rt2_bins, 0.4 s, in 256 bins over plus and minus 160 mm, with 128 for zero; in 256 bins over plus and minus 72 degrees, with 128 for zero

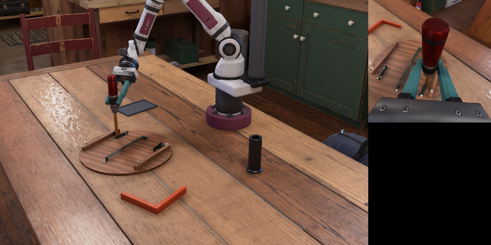R 423 -77 907, 64 55 -54, 65 -76 -1, 30. Camera 964 1347 1509, -45 -79 -41, -86 50 -2

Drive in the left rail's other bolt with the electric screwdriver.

0 128 128 124 128 128 128 255
